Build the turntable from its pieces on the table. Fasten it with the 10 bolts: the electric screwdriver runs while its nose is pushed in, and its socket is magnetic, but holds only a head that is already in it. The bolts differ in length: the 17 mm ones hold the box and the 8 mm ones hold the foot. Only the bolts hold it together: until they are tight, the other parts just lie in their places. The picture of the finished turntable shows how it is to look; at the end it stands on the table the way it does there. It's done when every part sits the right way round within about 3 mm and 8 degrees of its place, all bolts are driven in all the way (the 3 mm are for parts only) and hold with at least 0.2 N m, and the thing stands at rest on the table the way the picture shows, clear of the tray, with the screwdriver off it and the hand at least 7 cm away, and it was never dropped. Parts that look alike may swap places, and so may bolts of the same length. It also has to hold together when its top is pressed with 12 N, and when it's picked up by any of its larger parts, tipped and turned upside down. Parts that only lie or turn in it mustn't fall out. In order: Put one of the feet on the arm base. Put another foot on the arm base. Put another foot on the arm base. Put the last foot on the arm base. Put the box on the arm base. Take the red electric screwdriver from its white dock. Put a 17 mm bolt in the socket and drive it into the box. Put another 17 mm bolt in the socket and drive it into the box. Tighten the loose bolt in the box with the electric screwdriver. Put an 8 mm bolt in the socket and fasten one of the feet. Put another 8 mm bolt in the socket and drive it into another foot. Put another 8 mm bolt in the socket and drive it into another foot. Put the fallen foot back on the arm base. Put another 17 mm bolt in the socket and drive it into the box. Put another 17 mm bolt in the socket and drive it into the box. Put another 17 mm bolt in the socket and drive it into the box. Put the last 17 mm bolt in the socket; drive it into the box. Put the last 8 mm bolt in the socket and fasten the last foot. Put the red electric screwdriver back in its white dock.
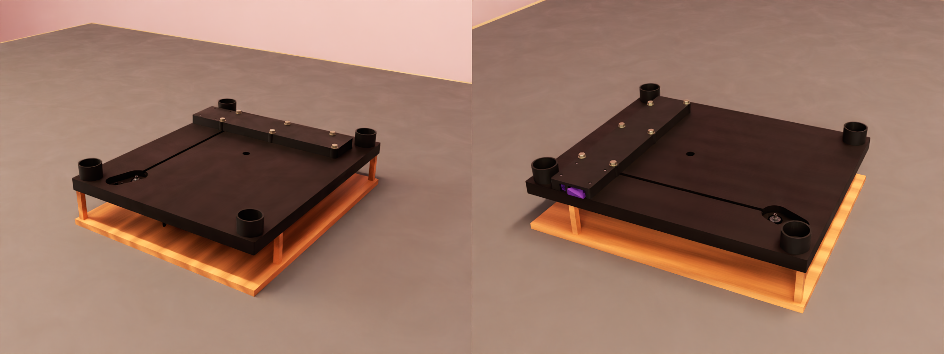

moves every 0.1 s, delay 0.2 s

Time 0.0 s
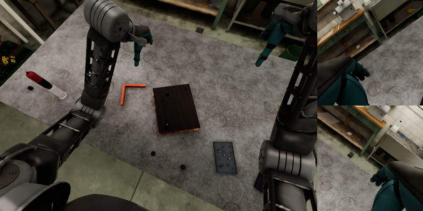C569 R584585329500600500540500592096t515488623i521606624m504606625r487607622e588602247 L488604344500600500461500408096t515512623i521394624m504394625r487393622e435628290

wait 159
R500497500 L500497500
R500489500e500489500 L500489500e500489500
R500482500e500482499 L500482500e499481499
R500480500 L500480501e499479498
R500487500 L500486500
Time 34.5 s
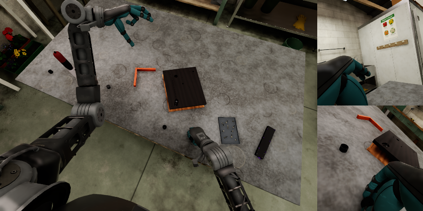C569 R545678273500600500472500596017t515529625i524560626m506561626r490540566e582635165 L484594366569571485433556451096t515511623i523394624m506395625r490460566e433624290

Ri499493497m500495497r500500497
Ri498491497m500492497r500500497
hold
Rr500500497
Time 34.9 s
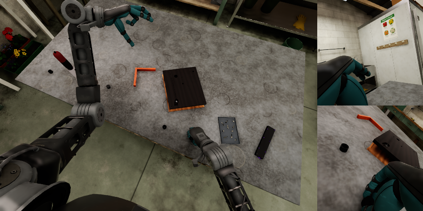C569 R545678273500600500472500596015t515531625i524559626m506561625r490540563e582635165 L484594366569571485433556451096t515511623i523394624m506395625r490460566e433624290

Rr500501497
Rt502516495
Rr500501497
Rr500501498
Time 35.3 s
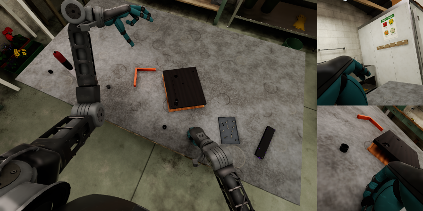C569 R545678273500600500472500596015t515531625i524559626m506561625r490541559e582635165 L484594366569571485433556451096t515511623i523394624m506395625r490460566e433624290

Rr500501498
Rr500501499
hold
hold
hold
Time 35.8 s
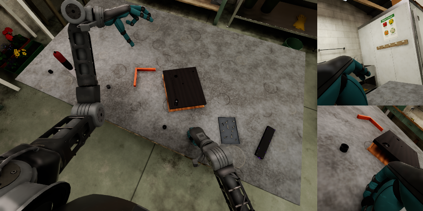C569 R545678273500600500472500596015t515531625i524559626m506561625r490543556e582635165 L484594366569571485433556451096t515511623i523394624m506395625r490460566e433624290

hold
hold
hold
hold
hold
hold
hold
hold
hold
hold
Rt503516495
hold
hold
Rt502516495
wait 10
R500498500 L500500499499500500500t500498501i500502501m500502500
R500487499 L502502497496498501500
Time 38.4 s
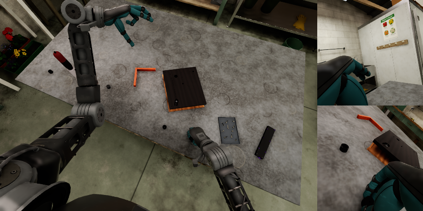C569 R545678273500600500472500596015t516531625i524559626m506561625r490543556e582635165 L484594366569571485433556451096t515511623i523394624m506395625r490460566e433624290

R500474500 L504504494491496502500t500495501i500505501m501500500
R500460502500500502500 L507507491487495503500t500489502i500505501m500503500r500500499
R500454505501500505500 L508509489484494503500t500482503i500507502m500507501r500500497
R500459509502500511500 L508508488484493503500t501473502i500512503m500513501e496507491
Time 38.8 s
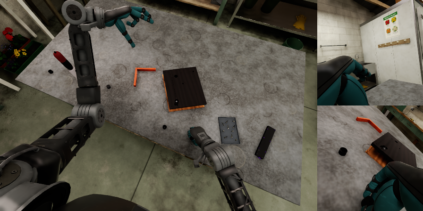C569 R545673273500600500472500596015t516531624i524560626m506561625r490543556e583634166 L485595365569571482433551446096t515509624i523398625m506396625r490460566e433625289

R499468513504500515500 L508508488484493503500t501477500i500512502m500512500r500500497e490506492
R498476514504499517500 L507509487483493503500t501480498i500511501m500510500r500500497
R497482515505499518500 L507508487483494502500t500492498i500506499r500500497
R498485515506500518500 L508508486483494502500t499518498i501496497m500500499r500500504
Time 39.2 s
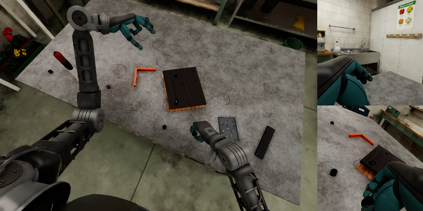C569 R544656276486599503473493596015t516531624i524560626m506561625r490543556e586633169 L488599359567569473437533429058t516482627i523410628m506408626r490460563e431628285

R498487514506500518500 L507509486483493502500t499519499i501498497m500501499
R498488513506500518500e492505500 L505509486483493501500
R498487514507500517500 L505509486483494501500t500501499i500503499m500505500e496506492
R498486515508500517500 L506509487483494501500t500496500i500501500m500501500
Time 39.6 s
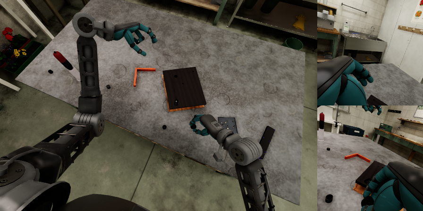C569 R542649283461591511475478594015t516531624i524560626m506561625r490543556e586634170 L491602353568563462445511418061t515488625i524413626m506412625r490460565e431631282

R497486516508500517500 L507508488484493501500t500488500i499504501m500504500r500500499e493505492
R498485515508500516500t501516495 L508508487484493500500t501479498i499509500m500508499r500500497
R497485514509500516500 L507509487483494500500t501481497i499510499m500509498e494505491
R497486514510500516500 L506510487483494499500t502475493i499515498m500515497r500500497
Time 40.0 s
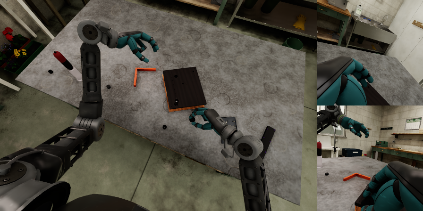C569 R540642290439577520483463591015t516531624i524560626m506561625r490543556e582636172 L494605347572553455453489412056t515486624i524416625m506416625r490460566e430633278

R497487515510500515500 L505509487483493499500t501484495i500512498m500512498r500500497
R497486515510500515500 L506510486483493499500t499514503i501499501m500500502r500500499e495507489
R497485514511500515500 L508510485483494499500t498521506i501495502r500500504e489505489
R496486514512499515500 L507511486483494499500r500500505
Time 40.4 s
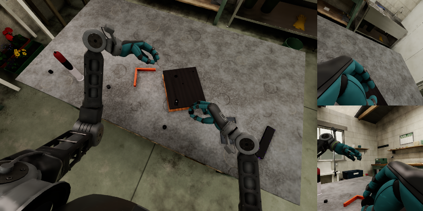C569 R538635296423557529493447585015t515531624i524560626m506561626r490543556e575640175 L497609341577540451462467414012t517459619i523432624m506432622r490460562e429636273

R495487514512499514500 L507509486483493498500e493505488
R497487514512500514500e479506517 L507509486483493497500e490506488
R496486514512500514500e485504517 L506509486484493497500
R495486514512500513500e486502519 L507509486484493497500e493505485
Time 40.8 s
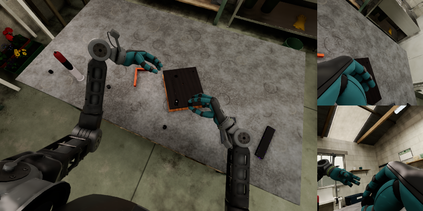C569 R536628303413533536505433574015t515531624i524560626m506561626r490543556e564644182 L500613335583526450469446421037t515479625i523427626m506427625r490460566e426638268

R496486513512500512500e488501519 L509510485483494497500e490504486
R496488511510500510500e493499517 L512510483483494497500
R497492508507500507500e498499512 L519510481485494496500e497505484
R499496504504500503500 L532508479490496497500e498504489
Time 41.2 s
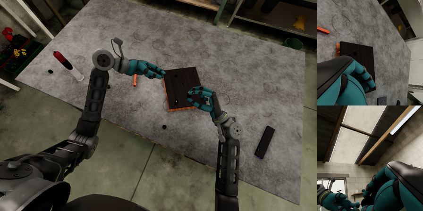C569 R534621309409509540519423561015t515531624i524560626m506561626r490543556e558645190 L503616329588511454474429434038t515480625i523427626m506427625r490460566e422640262

R499499501501500501500 L537505480494498499500e499501497
L533501484e499499502
R501500500 L524500488
L512501494
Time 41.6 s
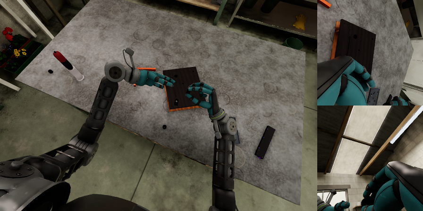C569 R533618311408500540524420555015t515531624i524560626m506561626r490543556e557644193 L516619320591500459475420445038t515480625i523427626m506427625r490460566e422642258

L504500498
hold
hold
hold
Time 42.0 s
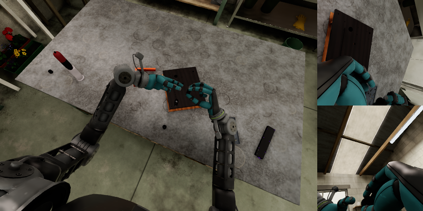C569 R534618311408500540524420555015t515531624i524560626m506561626r490543556e557645193 L522619317591500459475420445038t515480625i523427626m506427625r490460566e423642258

hold
Ri499492497
hold
hold
hold
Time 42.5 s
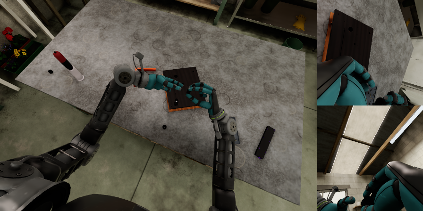C569 R534618311408500540524420555014t515531624i524560626m506561626r490543556e557645193 L522619317591500459475420445038t515480625i523427626m506427625r490460566e423642258

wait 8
Rt502516496
hold
L503500498
Rt502516495 L508499495500499500500
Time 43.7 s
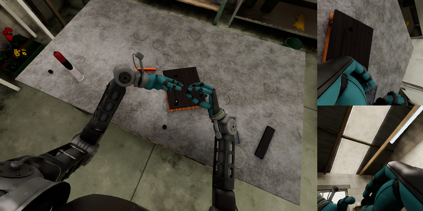C569 R534618311408500540524420555014t515531625i525559625m506561626r490543556e557645193 L522619317591500459475420445038t515480625i523427626m506427625r490460566e423642258

L513499493
L515499493e500499503
L514500495e495497507
L510500497e495498507
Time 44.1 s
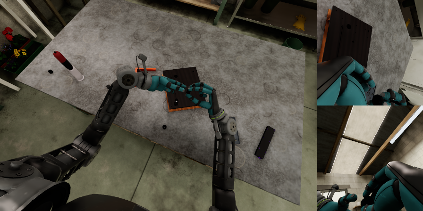C569 R534618311408500540524420555014t516531625i525559625m506561626r490543556e557645193 L526619315591500460476420445038t515480625i523427626m506427625r490460566e425642257

L507501497
L505501497
L503500499500500499500
hold
